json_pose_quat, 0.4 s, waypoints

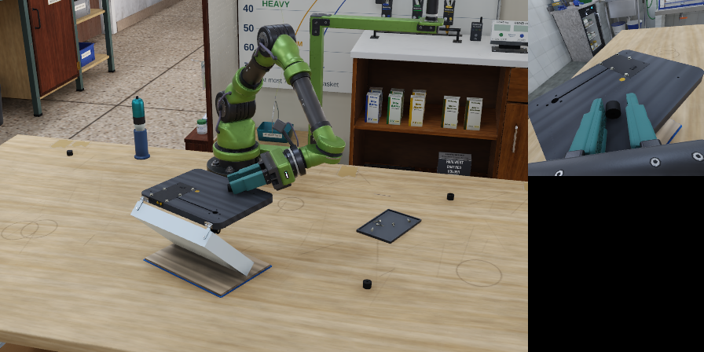R 433 132 186, 42 -86 -29, -90 -43 0, 27. Camera 1824 575 840, -88 -24 -40, -26 97 -1
{"arm": {"position": [0.433, 0.132, 0.186], "rotation": [0.317, 0.679, -0.428, 0.505], "gripper": 0.027}}

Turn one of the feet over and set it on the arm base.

{"arm": {"position": [0.435, 0.126, 0.191], "rotation": [0.221, 0.770, -0.485, 0.351]}}
